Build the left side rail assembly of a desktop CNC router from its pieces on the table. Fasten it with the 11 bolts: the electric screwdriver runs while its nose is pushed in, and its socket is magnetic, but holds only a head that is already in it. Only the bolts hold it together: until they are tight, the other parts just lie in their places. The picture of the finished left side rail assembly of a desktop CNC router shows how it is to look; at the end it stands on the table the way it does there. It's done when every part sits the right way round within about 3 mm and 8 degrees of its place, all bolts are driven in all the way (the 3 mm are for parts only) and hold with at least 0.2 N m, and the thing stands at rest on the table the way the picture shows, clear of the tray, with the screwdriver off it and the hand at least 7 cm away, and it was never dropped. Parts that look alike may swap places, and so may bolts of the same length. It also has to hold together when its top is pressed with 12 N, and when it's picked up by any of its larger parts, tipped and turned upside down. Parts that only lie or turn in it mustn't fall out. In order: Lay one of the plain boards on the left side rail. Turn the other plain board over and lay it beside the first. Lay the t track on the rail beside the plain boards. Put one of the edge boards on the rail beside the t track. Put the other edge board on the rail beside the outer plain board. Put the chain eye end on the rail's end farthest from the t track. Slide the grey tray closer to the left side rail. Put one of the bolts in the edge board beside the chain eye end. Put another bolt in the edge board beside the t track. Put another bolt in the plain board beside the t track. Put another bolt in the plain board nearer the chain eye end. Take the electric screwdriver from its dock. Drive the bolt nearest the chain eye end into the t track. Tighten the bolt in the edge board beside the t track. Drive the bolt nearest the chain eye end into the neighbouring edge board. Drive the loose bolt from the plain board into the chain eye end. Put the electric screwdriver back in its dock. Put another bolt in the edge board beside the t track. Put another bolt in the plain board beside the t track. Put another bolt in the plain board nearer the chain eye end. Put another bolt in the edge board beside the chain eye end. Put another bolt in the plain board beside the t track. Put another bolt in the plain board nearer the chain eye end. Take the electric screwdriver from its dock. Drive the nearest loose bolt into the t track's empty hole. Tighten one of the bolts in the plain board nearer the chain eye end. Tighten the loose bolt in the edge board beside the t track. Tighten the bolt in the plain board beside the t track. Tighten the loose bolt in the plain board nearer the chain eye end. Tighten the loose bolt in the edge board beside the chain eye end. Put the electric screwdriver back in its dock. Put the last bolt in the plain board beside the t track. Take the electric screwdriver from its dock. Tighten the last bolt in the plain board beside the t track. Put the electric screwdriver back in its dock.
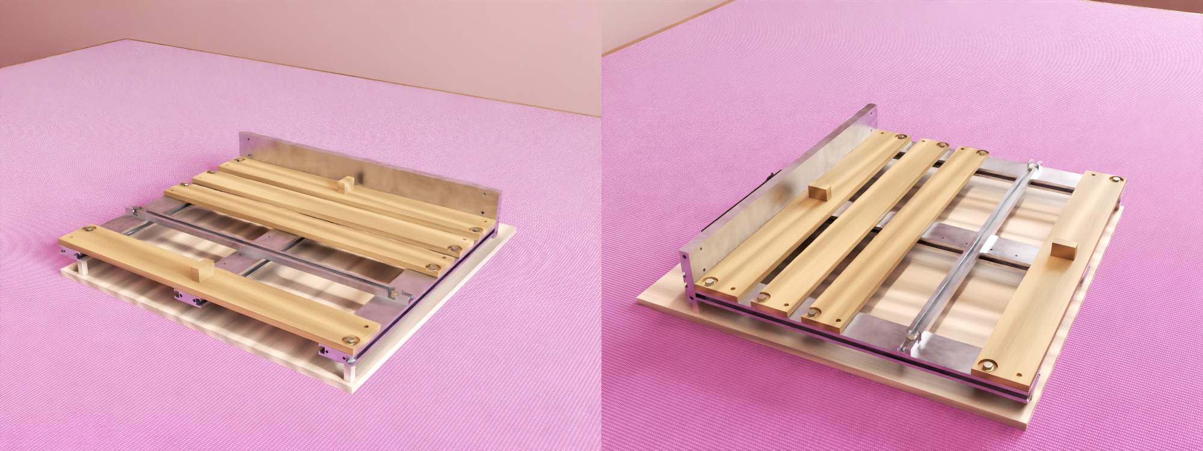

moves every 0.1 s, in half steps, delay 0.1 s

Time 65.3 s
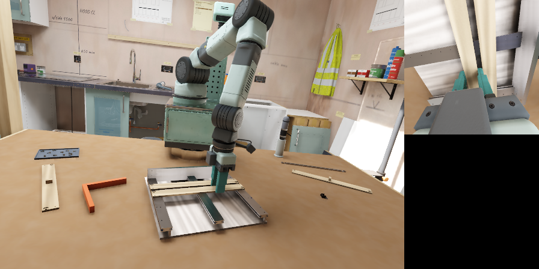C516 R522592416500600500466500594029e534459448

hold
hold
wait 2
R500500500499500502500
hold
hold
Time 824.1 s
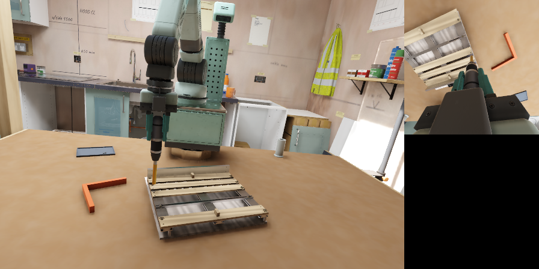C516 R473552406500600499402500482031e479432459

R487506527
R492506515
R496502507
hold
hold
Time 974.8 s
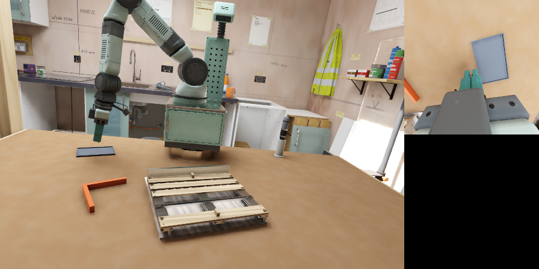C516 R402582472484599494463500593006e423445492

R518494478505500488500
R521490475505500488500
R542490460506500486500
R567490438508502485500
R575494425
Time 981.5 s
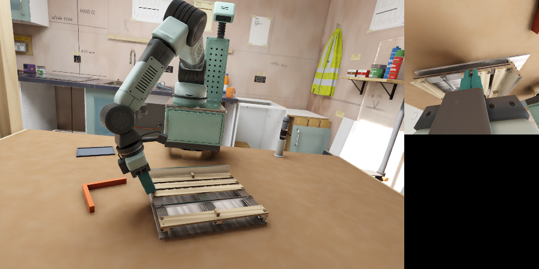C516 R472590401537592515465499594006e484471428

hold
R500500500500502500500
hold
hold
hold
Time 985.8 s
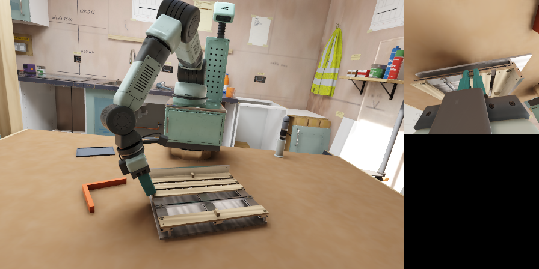C516 R472591401537592514465500594011e479470429

hold
hold
hold
hold
hold
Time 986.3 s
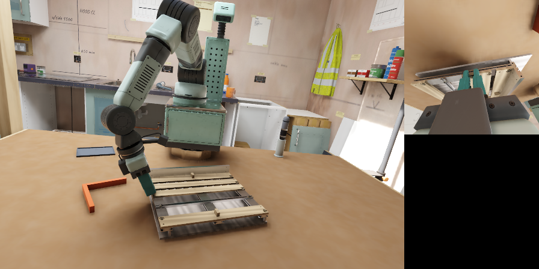C516 R472591401537592514465500594011e479470429

hold
hold
hold
hold
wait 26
R500496500
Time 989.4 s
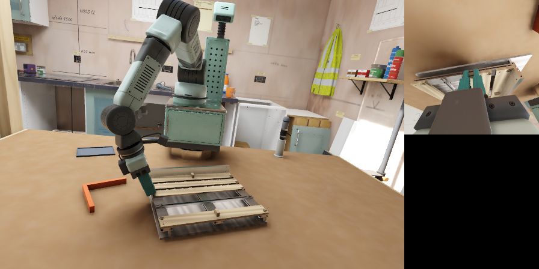C516 R472591401537592514465500594011e479470429

R500478500
R502458499
R507436502500496500500
R514426512501490502500
R534432536499478504500
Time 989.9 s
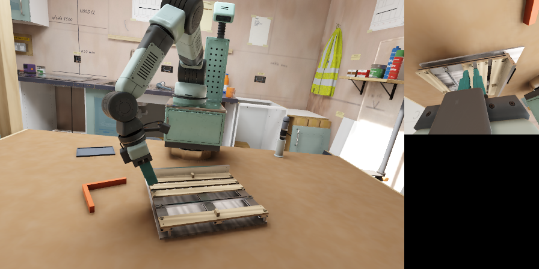C516 R473580401536592514463500593011e481464432

R550450554499470504500
R536474537499480502500e516460526
R515490514e485482513
R504498505500498500540e475492508
R526490530501484502540
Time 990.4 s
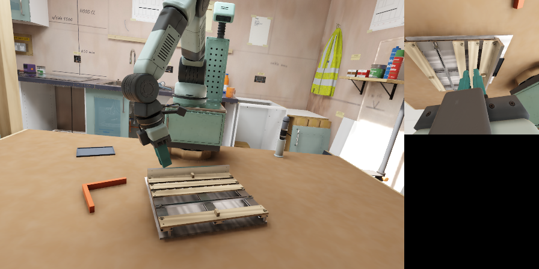C516 R480571409531593519450500586011e486451440

R555478563499466502540
R571474574497458503536
R574476578495458506500
R577478575495458506500
R577478575495456504500
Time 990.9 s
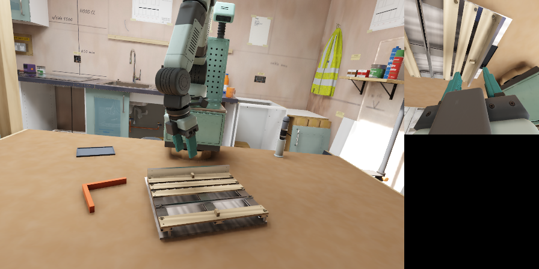C516 R496566426521595524425500566051e494440449

R578480576495456504500
R575484573497458503500
R577482573497456503500
R574480571494456502500
R575482573494456502500
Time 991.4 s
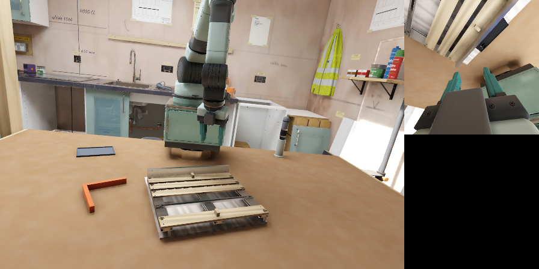C516 R517561446507596525405499530054e507431463

R575482575494458502500
R575482575494458500500
R575484573494458500500
R574484571496458499500
R574484571495458497500
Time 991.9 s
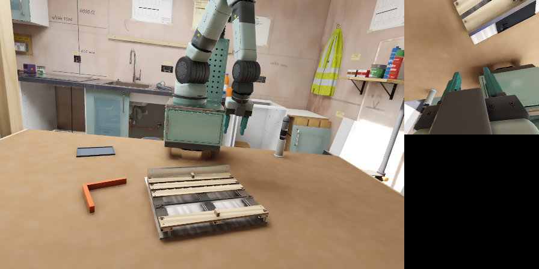C516 R537556466497598520400499491054e518425480

R577482575495456497500
R577482573495456497500
R579482572495458497500
R579484574495458497500
R582484575494456495500
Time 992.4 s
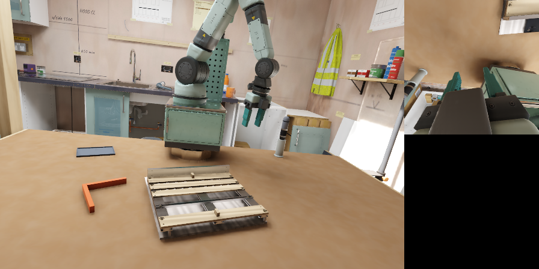C516 R558552486492599512412499452054e524423494

R579484574494458495500
R580482576496456495500e525508526
R575482575496456495500e523510514
R576484569496458495500e528514504
R579484568496458495500e536520501
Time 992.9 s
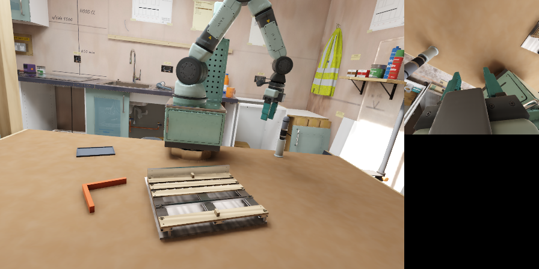C516 R579547506493600504439499421054e531424502

R582482571498456494500
R582482571498456494500e542524508
R580486570498458494500
R572488564500464494500
R561494556500470494500
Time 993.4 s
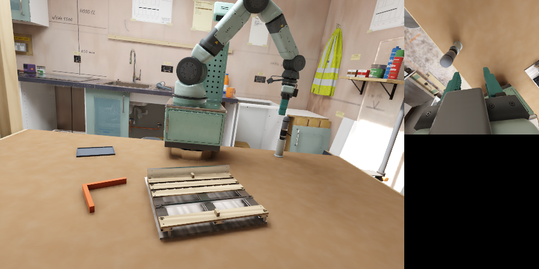C516 R600543525496600500474499403054e542431505

R550500547498474494500
R535508533499482496500
R520514519501490498500
R509512508502494499500
hold
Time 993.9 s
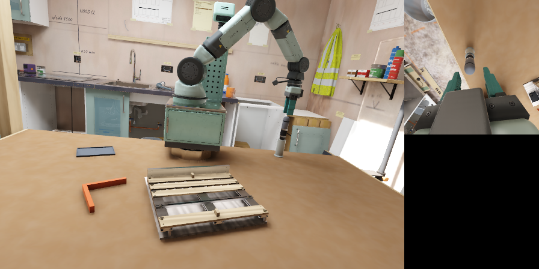C516 R610544534500600499492499400054e550437508

hold
hold
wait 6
R500506500
R499522504
R498540507500502500500
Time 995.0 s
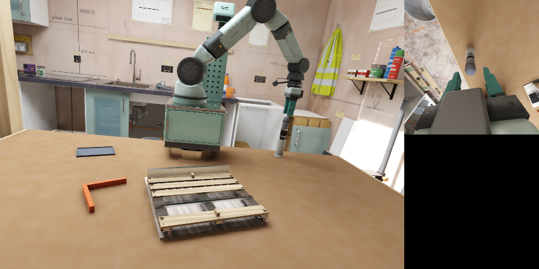C516 R611545534500600499492499400054e551437508

R497546505
R499548502
R500548500
R500548500
R500544500
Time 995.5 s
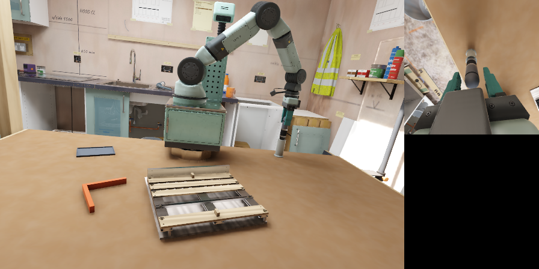C516 R610558535500600499491499400054e556443510

R500540500
R500522500
hold
hold
hold
hold
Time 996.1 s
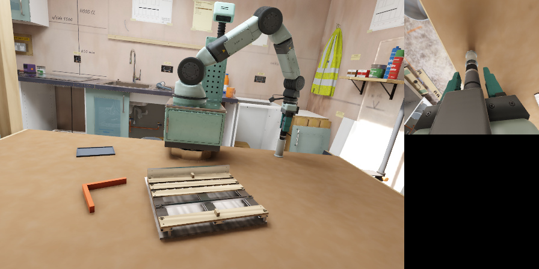C516 R610564535500600499491499400054e560447511

R500500500500500500460
R500500500500500500460
R500500500500500500460
R500500500500500500463
hold
hold
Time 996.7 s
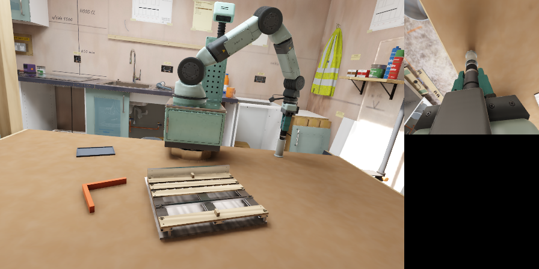C516 R610564535500600499491499400031e560447511

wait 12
R500490500
R501470502
R499444502
R499418504
R499402502
R499398498
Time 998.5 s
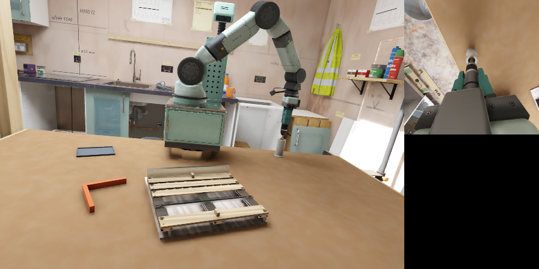C516 R610553536500600499491499400031e555441510

R487418472e452462473
R467464435
R455496407
R450504398
R450504400
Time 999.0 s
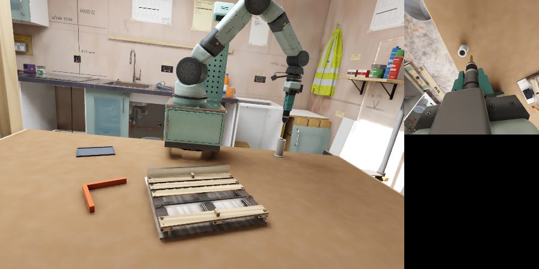C516 R604538524500600500491500400031e542431502

R451506402
R450506405
R448506405
R448506405
R447506403
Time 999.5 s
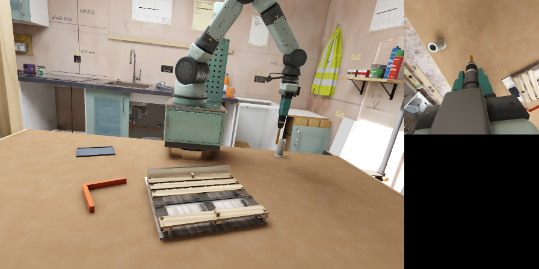C516 R591540497500600500492500400031e531426492

R445506402
R440504406
R439504410
R436506413
R433508412
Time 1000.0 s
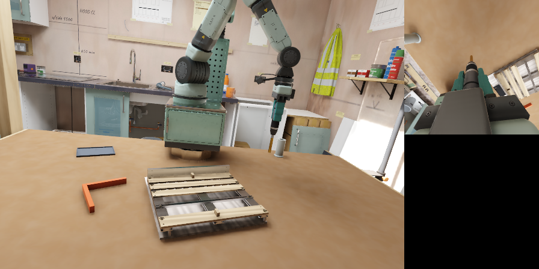C516 R575542472500600500492500400031e520424484

R431508412
R428506415
R424506415
R423506421
R421506426
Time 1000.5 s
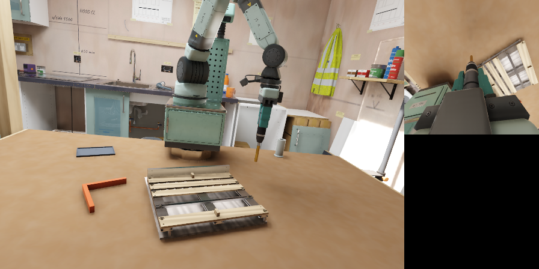C516 R556544448500600500492500400031e510424476

R416506430
R412506431
R412506437
R411504444
R408506447
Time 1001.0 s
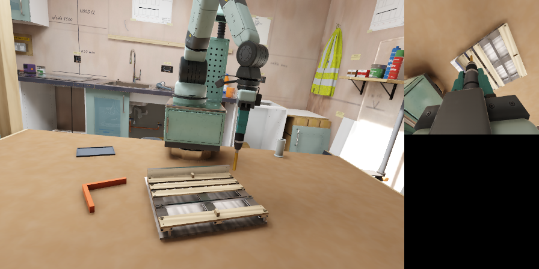C516 R533546430500600500492500400031e499425469

R406506447
R404508448
R403508450
R400508455
R397508456
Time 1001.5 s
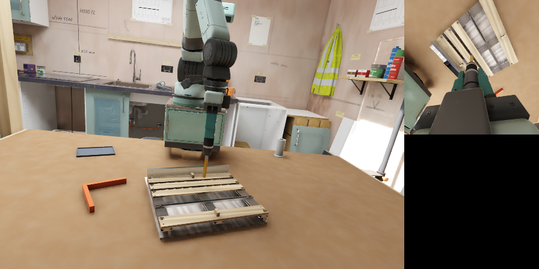C516 R507549415500600500492500400031e486428464

R402508461
R407506462
R418504465
R433504472
R447506479498500501500
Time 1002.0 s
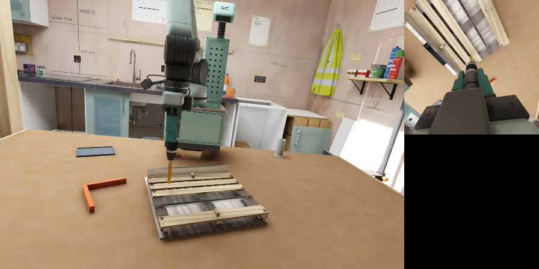C516 R482551405500600500492500400031e473433460

R467508487
R482506495
R491502499
hold
hold
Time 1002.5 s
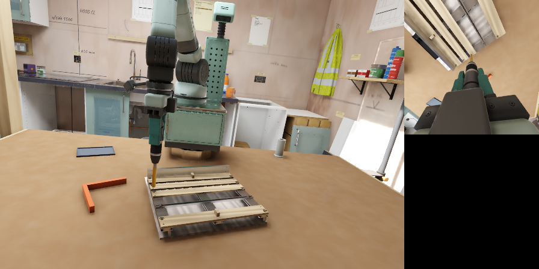C516 R473553402500600500492500400031e468435458

hold
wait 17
R502504499
R504510501
hold
R502500501
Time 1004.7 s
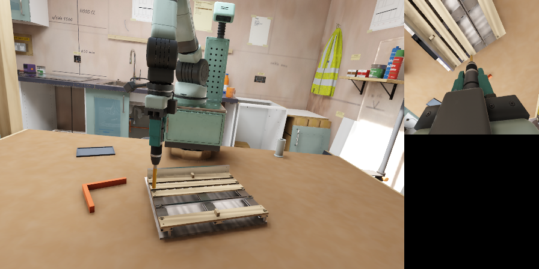C516 R474554402500600500492500400031e468435457

hold
R500498500
R500500500
R500502500
hold
hold
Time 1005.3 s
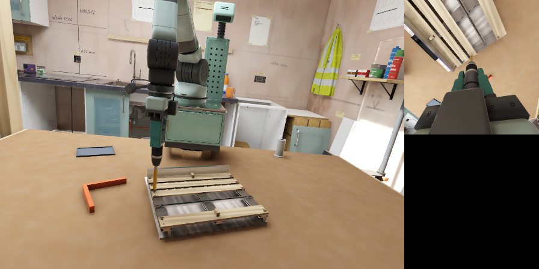C516 R474554402500600500492500400031e468436457

R500500500
hold
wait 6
R500500500
R501500502
R501500502
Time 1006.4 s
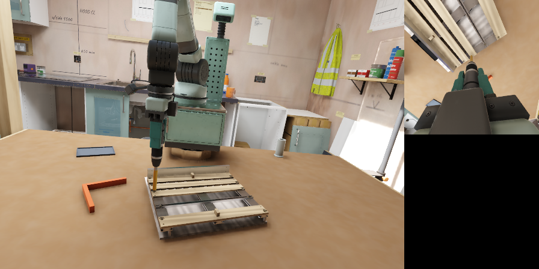C516 R474555402500600500492500400031e468436457

R502500499
R501500498
R499500496
R497500497
R497500497
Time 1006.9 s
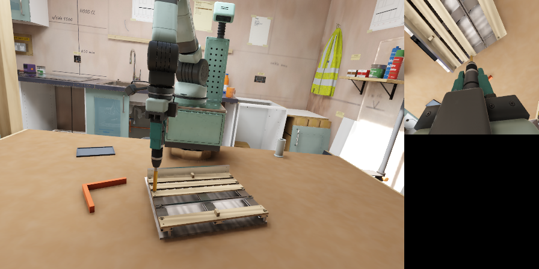C516 R474555401500600500492500400031e468436456

R496500499
R496500501
R496500501
R497500503
R497500505
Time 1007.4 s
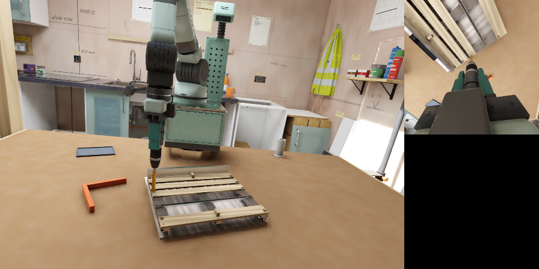C516 R473556401500600500492500400031e468437456

R499500504
R501502504
R502502506
hold
R504502505
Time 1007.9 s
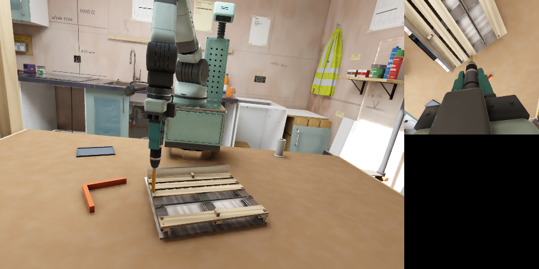C516 R473556402499600498491498400031e468436457

R505502503
R507502502
R504500499
R504500499
R503500497501500498500
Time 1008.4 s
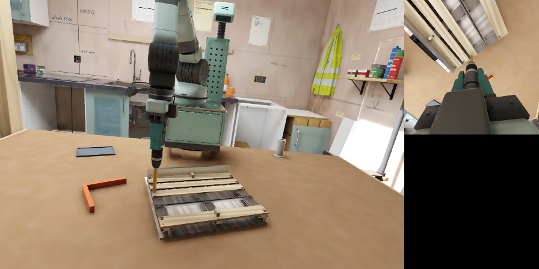C516 R474556402499600499492499400031e469436456

R503500495
hold
R500502500
R498502501
R496500501
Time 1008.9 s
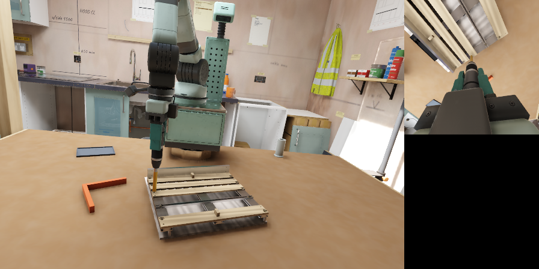C516 R474556402499600500492500400031e469437456

hold
R496502501
hold
R498500501
R500500500
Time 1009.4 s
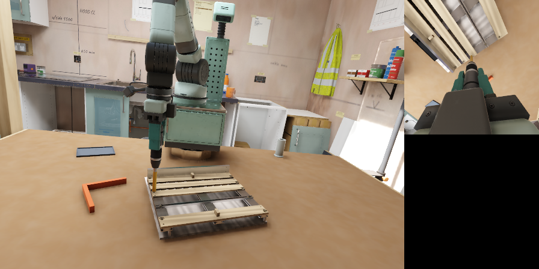C516 R474556402501600499492499400031e467437456

R502502499
hold
R500500500
R500500500
hold
hold
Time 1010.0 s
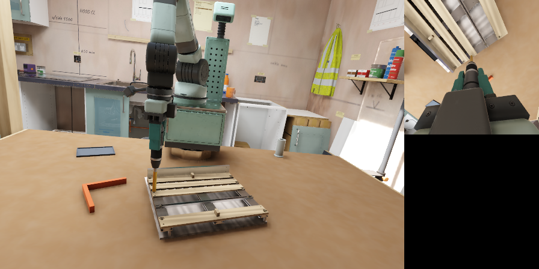C516 R474556402500600500491500400031e468437456

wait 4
R500504500
R500506500
R500508500
hold
hold
R500506500
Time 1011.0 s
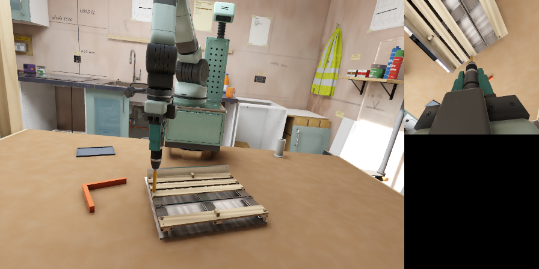C516 R474557402500600500492500400031e468437456

R500508500
hold
R500508500
hold
hold
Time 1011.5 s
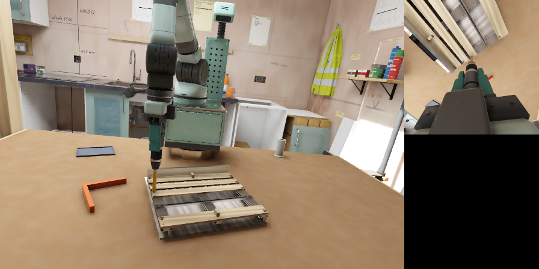C516 R474557402500600500491500400031e468437456

R501508502
hold
R500508500
hold
hold
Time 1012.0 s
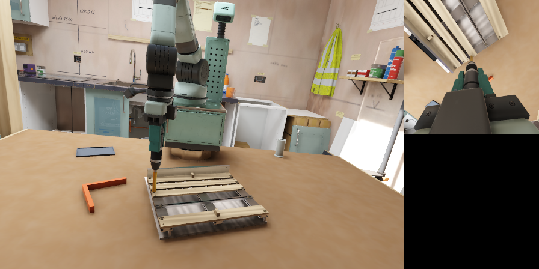C516 R474557402500600500492500400031e468437455

R501508502
hold
R500508500
R500508500
hold
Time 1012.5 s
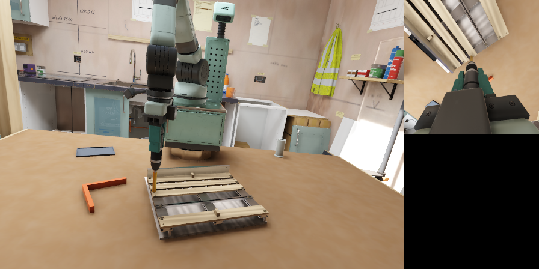C516 R474558402500600500492500400031e468437455

hold
R500508500
hold
R500508500
R501508502
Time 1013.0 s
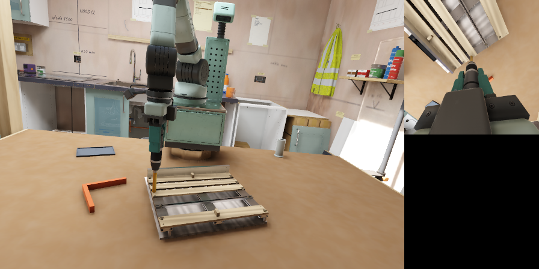C516 R474558402500600500491500400031e468438455

hold
R500508500
R500508500
hold
hold
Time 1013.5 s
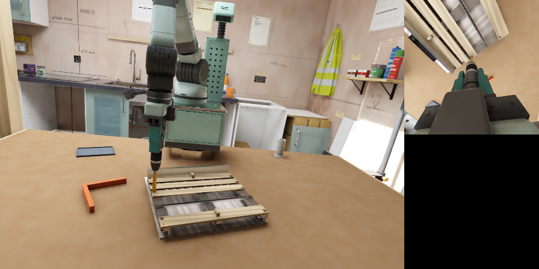C516 R474558402500600500491500400031e468438455

R500508500
hold
R501508502
hold
hold
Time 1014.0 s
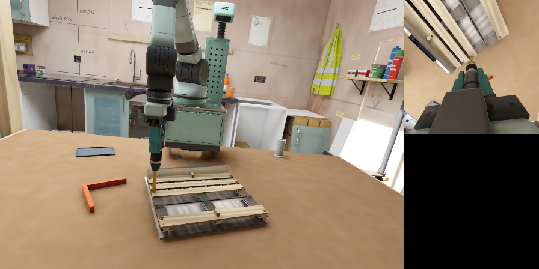C516 R474558402500600500491500400031e468438455

R500508500
hold
hold
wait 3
R501502502
R501496502
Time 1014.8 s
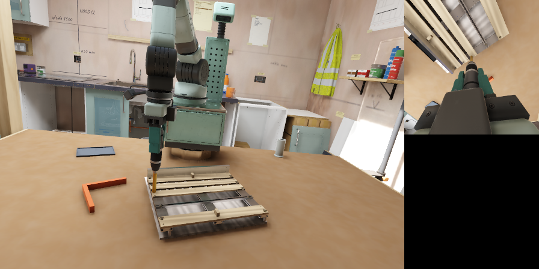C516 R474558402500600500492500400031e468438455

R500492500
R500490500
R500488500
R500486500
hold
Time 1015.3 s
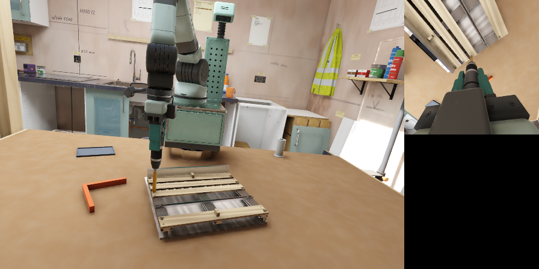C516 R474556402500600500492500400031e468437456

R500494500
hold
hold
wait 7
R504496501
R516486505
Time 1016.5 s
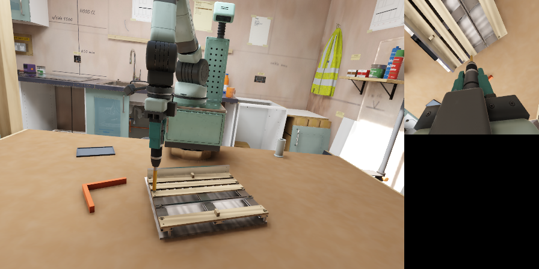C516 R474555402500600500491500400031e468436457

R533478513
R555478523
R576482531
R591484539
R599486543
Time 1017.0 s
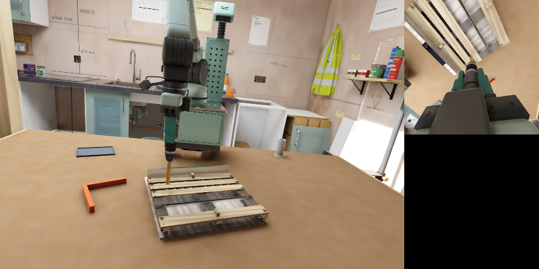C516 R485551407500600499491499400031e474432460

R599488543
R599488543
R597486543
R601486549
R600486553
